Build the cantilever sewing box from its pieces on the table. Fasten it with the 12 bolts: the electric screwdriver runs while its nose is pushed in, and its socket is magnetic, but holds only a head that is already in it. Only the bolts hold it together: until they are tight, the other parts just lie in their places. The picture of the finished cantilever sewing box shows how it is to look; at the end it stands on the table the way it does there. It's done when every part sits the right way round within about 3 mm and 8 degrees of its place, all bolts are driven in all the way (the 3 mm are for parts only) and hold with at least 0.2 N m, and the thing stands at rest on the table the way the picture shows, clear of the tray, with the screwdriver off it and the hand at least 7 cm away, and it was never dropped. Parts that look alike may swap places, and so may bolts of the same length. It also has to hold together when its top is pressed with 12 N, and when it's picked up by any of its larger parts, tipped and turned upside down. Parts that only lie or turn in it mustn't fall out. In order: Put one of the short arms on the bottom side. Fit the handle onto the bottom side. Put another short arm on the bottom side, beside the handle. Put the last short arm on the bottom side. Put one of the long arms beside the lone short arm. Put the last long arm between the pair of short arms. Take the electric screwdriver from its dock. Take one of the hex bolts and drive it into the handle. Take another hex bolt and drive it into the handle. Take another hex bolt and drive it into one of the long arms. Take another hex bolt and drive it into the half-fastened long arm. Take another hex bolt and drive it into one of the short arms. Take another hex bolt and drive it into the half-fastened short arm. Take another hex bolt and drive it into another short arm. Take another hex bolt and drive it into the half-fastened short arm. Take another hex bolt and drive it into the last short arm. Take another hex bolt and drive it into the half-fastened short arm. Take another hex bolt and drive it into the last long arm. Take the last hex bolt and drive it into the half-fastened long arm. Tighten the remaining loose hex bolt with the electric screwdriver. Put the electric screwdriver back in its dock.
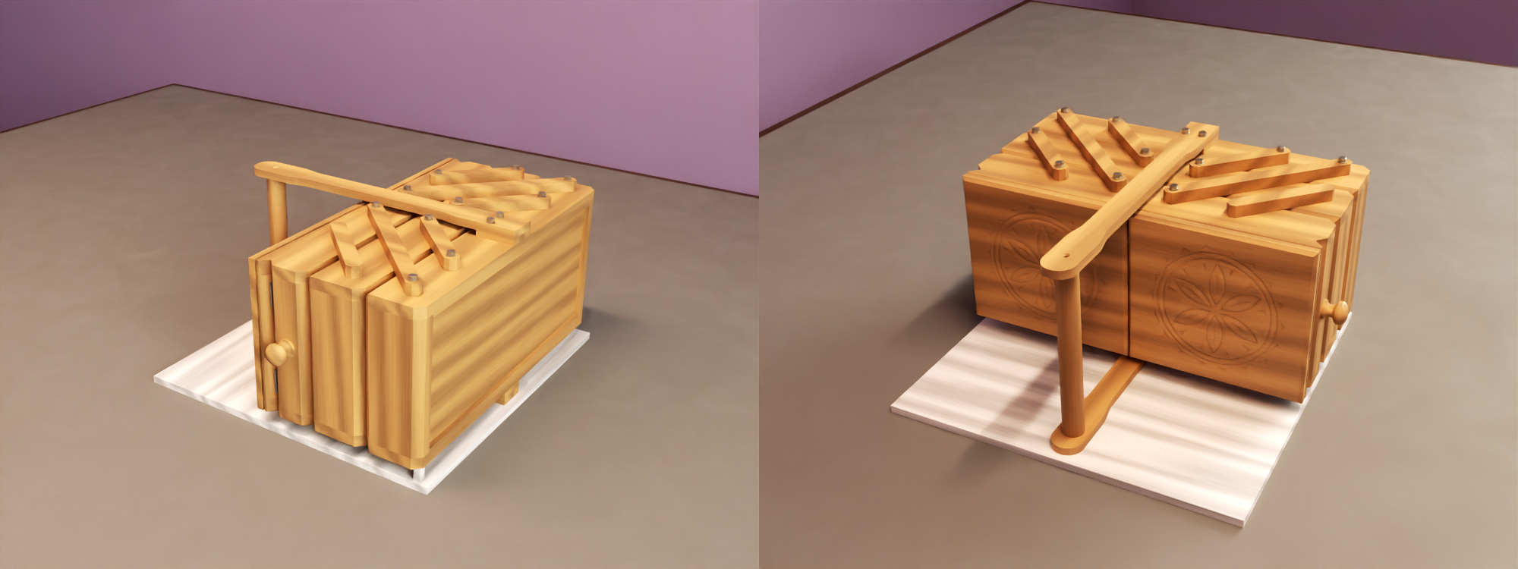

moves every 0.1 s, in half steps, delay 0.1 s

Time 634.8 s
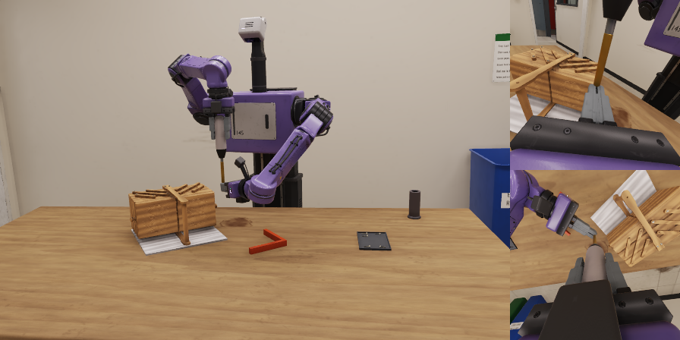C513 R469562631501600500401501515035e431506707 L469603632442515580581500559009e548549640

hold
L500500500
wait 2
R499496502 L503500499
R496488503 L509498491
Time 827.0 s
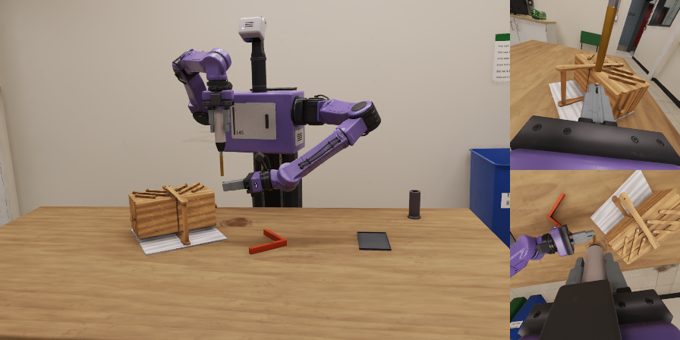C513 R468556631500600500401500514035e435503708 L469603632402515515515500599002e590550647

hold
hold
hold
hold
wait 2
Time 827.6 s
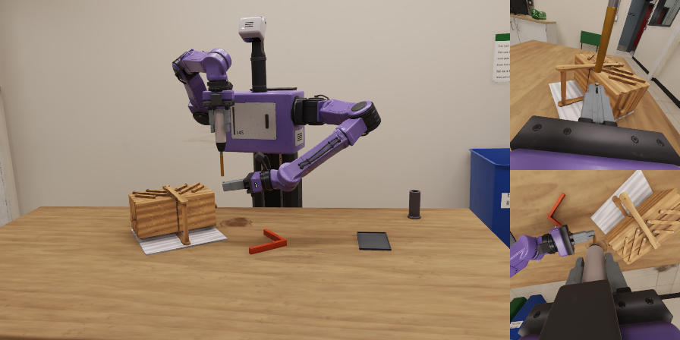C513 R469556631500600500401500514035e435503708 L469603632402515515515500599002e590550647

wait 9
R501500503
R502508505e489502499
R502514508
R502514505
R500514504
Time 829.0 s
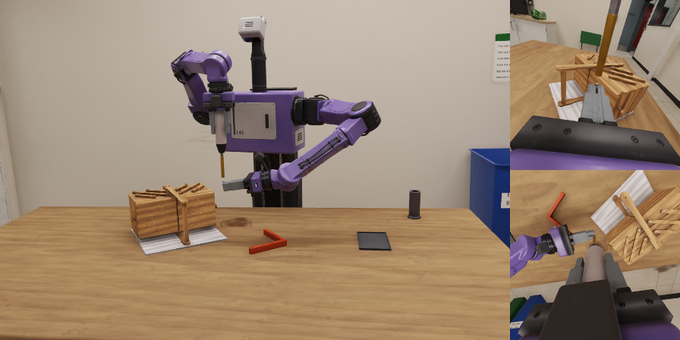C513 R469558632500600500401500514035e433503708 L469603632402515515515500599002e590550647

R501512503
R502512501 L500498500
R502512501
R501510503
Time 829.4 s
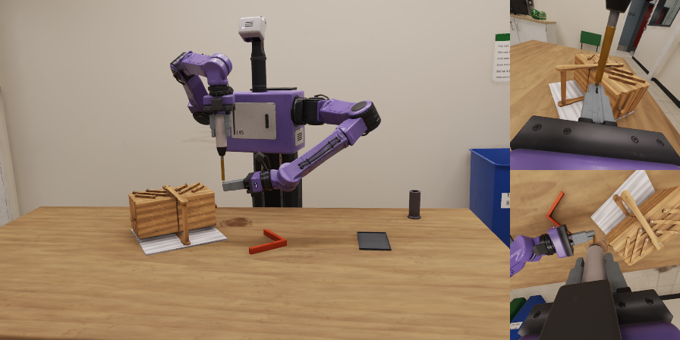C513 R469561632500600500401500514035e433503708 L469603632402515515515500599002e590550647

R499506502
R499502502
hold
hold
hold
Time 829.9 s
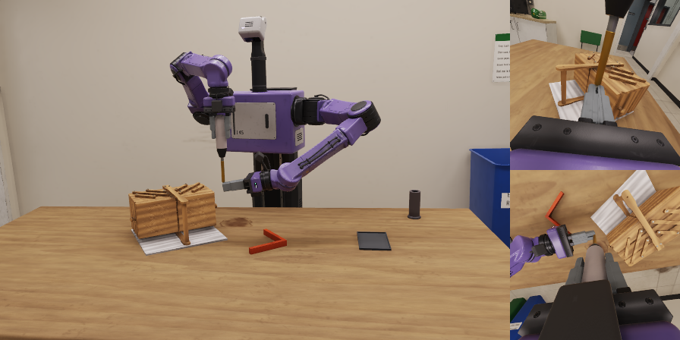C513 R469562632500600500401500514035e432503708 L469603632402516515515500599002e590550647

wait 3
R502506501
R502512501
hold
R502510501
L499494502
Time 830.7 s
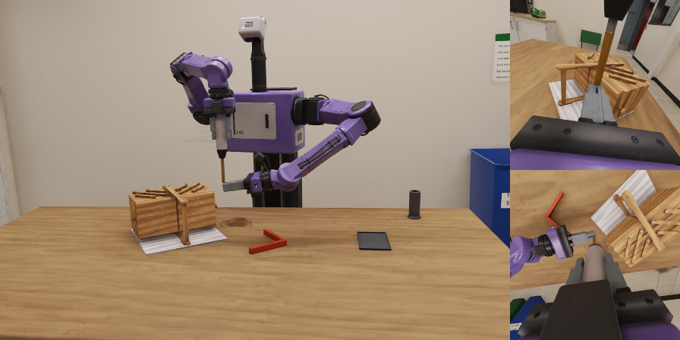C513 R469563632500600500401500514035e433504708 L469603632402516515515500599002e590550647

hold
R501500503
R499494502
hold
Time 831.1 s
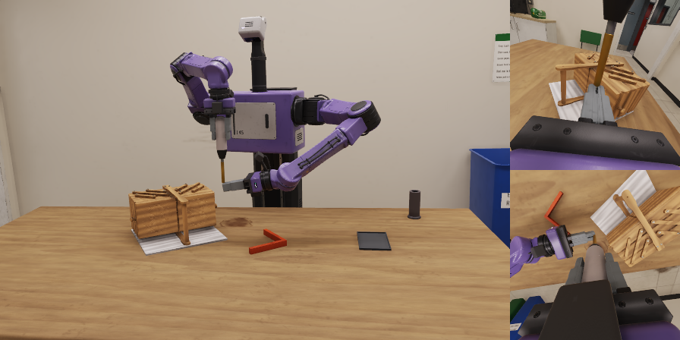C513 R469563632500600500401500514035e433504708 L468603632402516515515500599002e590550647

R502496501
hold
R502500501
hold
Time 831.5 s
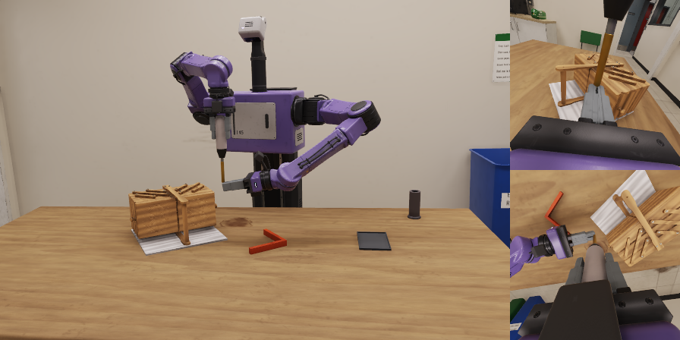C513 R469562632500600500401500514035e433504708 L468603632402516515515500599002e590550647

hold
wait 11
L500498500500500500514
L500498500500500500512
hold
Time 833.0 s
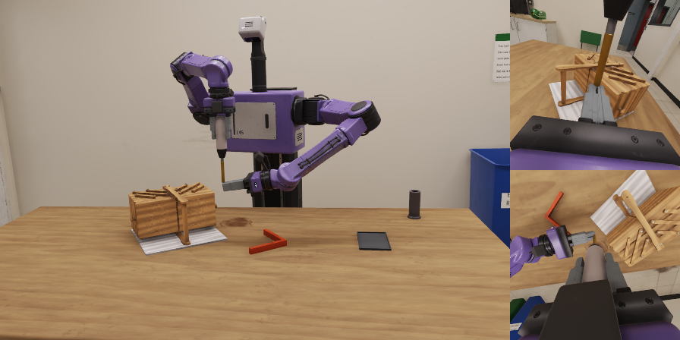C513 R469562632500600501401500514035e433504708 L468603632402516515515500599014e590550647

hold
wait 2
L502500501
R497490505 L512498500
R494482511 L526496498
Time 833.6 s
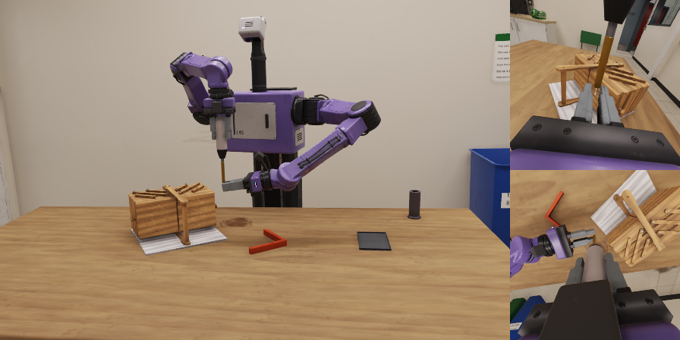C513 R469562632500600500401500514035e433504708 L468603632402516515515500599014e590550647

R480476532 L545492497493508496500
R465474560 L559486496481518492500
R447480585e429458571 L565482497467532484500
R435486601 L564480499456546476500
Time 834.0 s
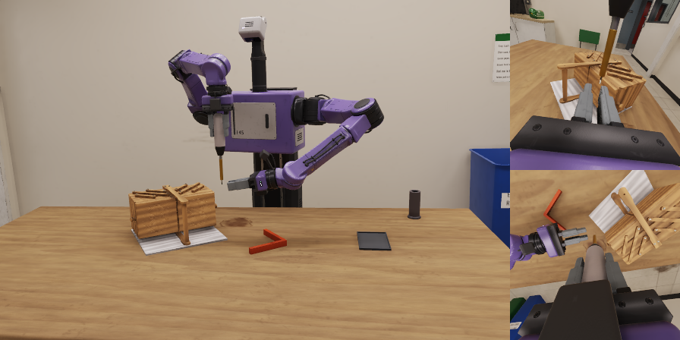C513 R467560636500600500401500514035e429500712 L474602631403518518519503598014e593547649

R430494612 L563478498450554470500
R428496615 L562480495445558468500
R429498616e417484605 L565480494443560467500e477424508
R431498617 L566478493443562467500
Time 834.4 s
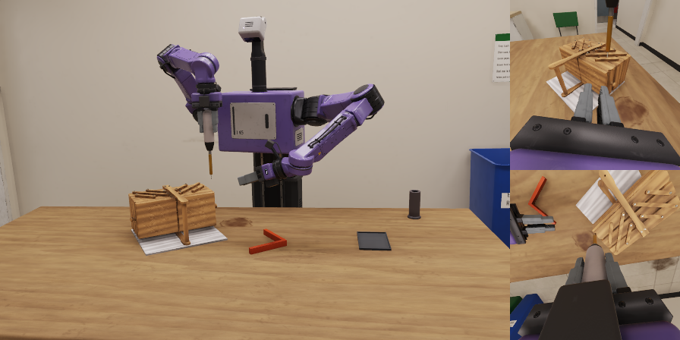C513 R454559654500600499401500514035e413493731 L486598631416540537549525584014e592532651

R438506610 L567478491443562467500
R444516597 L566478488443560467500
R459522571 L566478488443560467500
R474524543e468514533 L568478485443560467500
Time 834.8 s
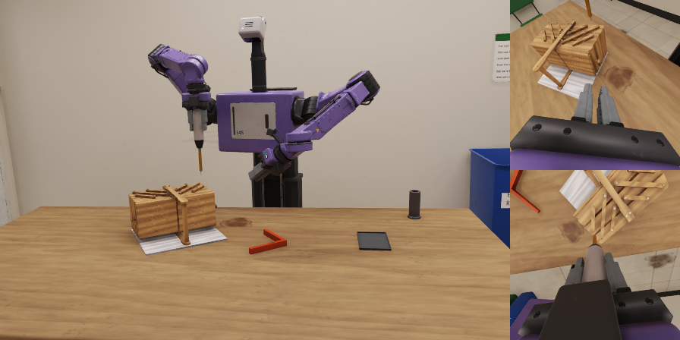C513 R445560669500600499401500514035e404494743 L495595630436562544574535557014e589524652

R488518521 L569476483442562468500
R496510507 L570476481442562468500
L568474480440562467500
L566472479441560466500e494448536
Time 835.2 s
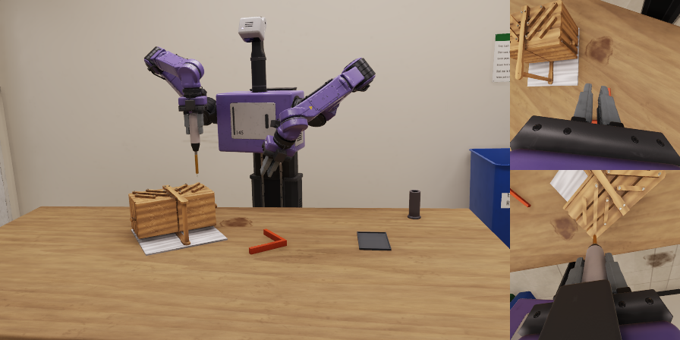C513 R442563675500600500401500514035e400495747 L507591627466587536594532513014e586512658

L564468478443560467500
L563468477443560467500
L554472477452552471500
L542478482462542477500
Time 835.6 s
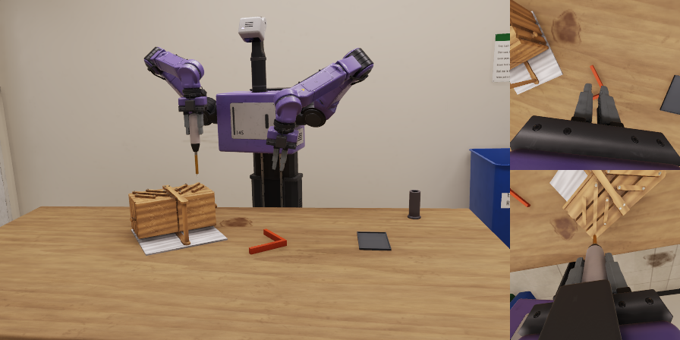C513 R442563675500600500401500514035e400496747 L516587624488598516597516479014e586506662

L527486488476526485500
L515492494486514492500
hold
hold
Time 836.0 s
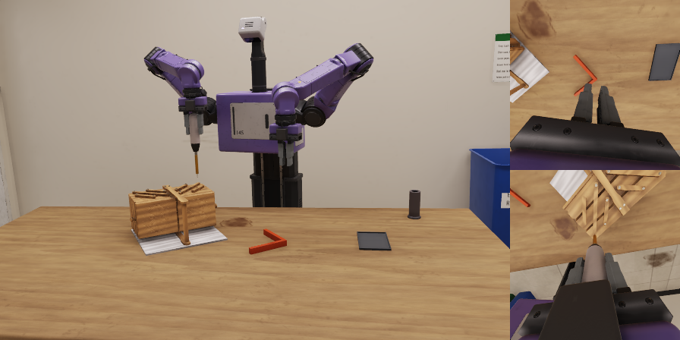C513 R442563675500600500401500514035e400496747 L521584622499600501592501460014e587503666

hold
hold
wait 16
R501502503
R502506505
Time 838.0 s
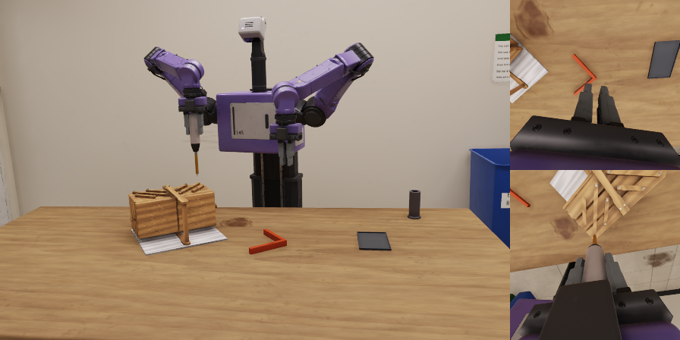C513 R442563675500600500401500514035e400496747 L522584622500600500591500459014e588503666

R502510505
R501512503
R501514503
R500514500
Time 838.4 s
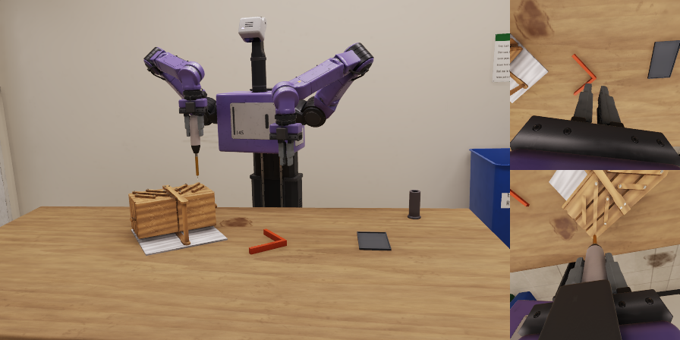C513 R442566675500600500401500514035e400496747 L522584622500600500591500459014e588503666

R500514500
R500514500
R501512503
R501506503
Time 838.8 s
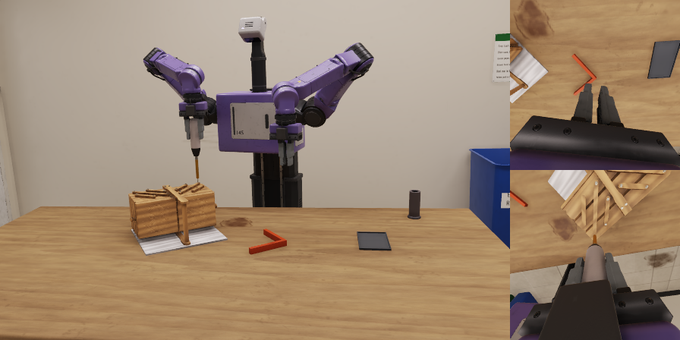C513 R442568675500600500401500514035e400496746 L522584622500600500591500459014e588503666

hold
hold
hold
hold
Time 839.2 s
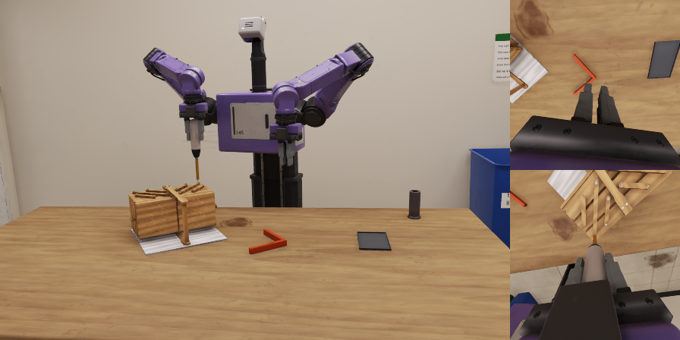C513 R442569675500600500401500514035e399496746 L522584622500600500591500459014e588503666

hold
hold
hold
hold
hold
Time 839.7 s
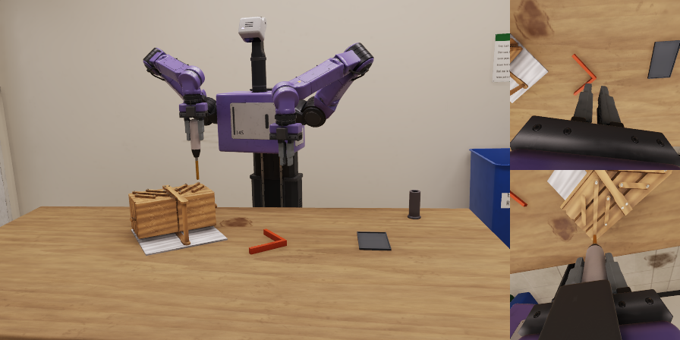C513 R442569675500600500401500514035e399496746 L522584622500600500591500459014e588503666

R500498500
R500500500
R500504500
R500508500
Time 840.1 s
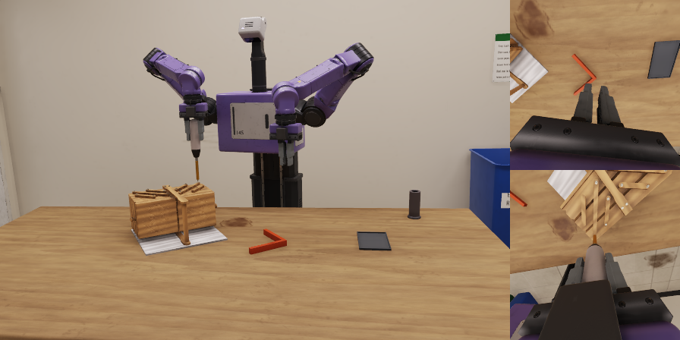C513 R442569675500600500401500514035e399496746 L522584622500600500591500459014e588503666

R502508501
R502506501
hold
hold
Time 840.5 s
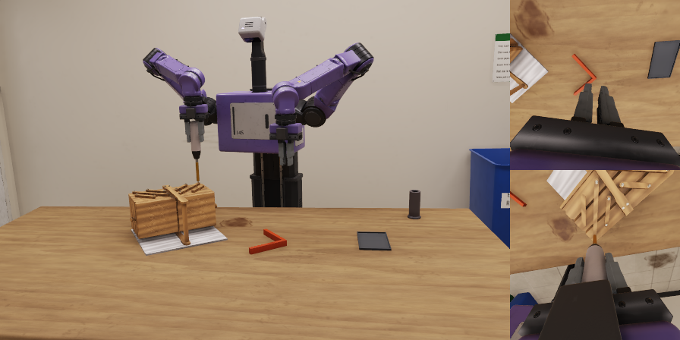C513 R442570675500600500401500514035e399497745 L522584622500600500591500459014e588503666

hold
hold
hold
hold
